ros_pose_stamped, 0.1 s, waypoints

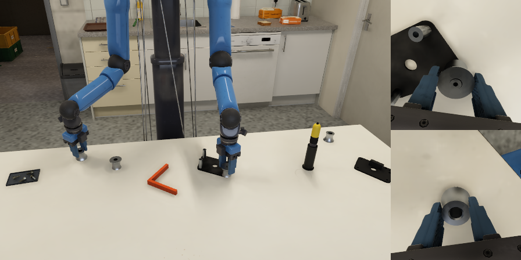R 295 -424 43, -20 -2 -98, -78 60 15, 39. L 507 177 42, 0 0 -100, 92 39 0, 49. Base. Camera 1517 -119 802, -86 14 -49, 16 99 1
right_pose: {position: {x: 0.2951, y: -0.4241, z: 0.0425}, orientation: {x: 0.443, y: -0.891, z: -0.036, w: 0.094}}
right_gripper: {position: 0.0387}
left_pose: {position: {x: 0.5074, y: 0.1767, z: 0.0417}, orientation: {x: -0.553, y: -0.833, z: 0.002, w: 0.001}}
left_gripper: {position: 0.0494}
base: {forward: 0.0000, left: 0.0000, turn_left: 0.000}

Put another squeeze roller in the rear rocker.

right_pose: {position: {x: 0.2952, y: -0.4241, z: 0.0477}, orientation: {x: 0.440, y: -0.892, z: -0.042, w: 0.096}}
right_gripper: {position: 0.0289}
left_pose: {position: {x: 0.5071, y: 0.1766, z: 0.0399}, orientation: {x: -0.553, y: -0.833, z: 0.000, w: -0.003}}
left_gripper: {position: 0.0634}
base: {forward: -0.0005, left: 0.0004, turn_left: 0.001}
